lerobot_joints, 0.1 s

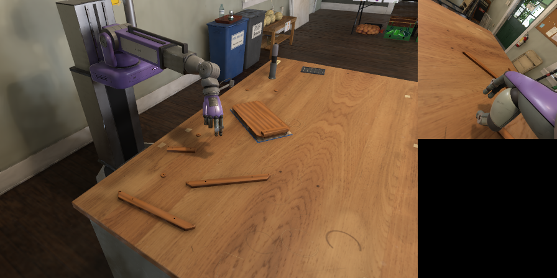R joints 6 86 99 -27 -61 52, 709 -132 96, 0 2 -100, 65 -76 -2, 38, tips 15 21 122, 24 74 123, 6 74 123, -9 31 78, -18 32 70. Torso joints 595. Base. Camera 1210 -904 698, -47 67 -58, 83 56 -2
{"j1.pos": 5.9, "j2.pos": 86.4, "j3.pos": 99.5, "j4.pos": -27.3, "j5.pos": -61.4, "j6.pos": 52.1, "grip.pos": 41, "thumb_x.pos": 14.9, "thumb_y.pos": 21.2, "thumb_z.pos": 121.9, "index_x.pos": 23.5, "index_y.pos": 74.2, "index_z.pos": 122.7, "middle_x.pos": 6.4, "middle_y.pos": 74.3, "middle_z.pos": 123.0, "ring_x.pos": -8.6, "ring_y.pos": 31.1, "ring_z.pos": 78.3, "little_x.pos": -18.2, "little_y.pos": 32.3, "little_z.pos": 70.4, "t1.pos": 595.0, "forward.pos": 0.0, "left.pos": 0.0, "turn_left.pos": 0.0}

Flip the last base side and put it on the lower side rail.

{"j1.pos": 5.9, "j2.pos": 86.4, "j3.pos": 99.4, "j4.pos": -27.4, "j5.pos": -61.4, "j6.pos": 52.2, "grip.pos": 41, "thumb_x.pos": 14.5, "thumb_y.pos": 21.2, "thumb_z.pos": 121.9, "index_x.pos": 23.6, "index_y.pos": 74.4, "index_z.pos": 122.7, "middle_x.pos": 6.6, "middle_y.pos": 74.5, "middle_z.pos": 122.5, "ring_x.pos": -8.7, "ring_y.pos": 31.5, "ring_z.pos": 78.7, "little_x.pos": -18.0, "little_y.pos": 32.6, "little_z.pos": 71.1, "t1.pos": 595.0, "forward.pos": -19.8, "left.pos": -39.2, "turn_left.pos": 0.0}
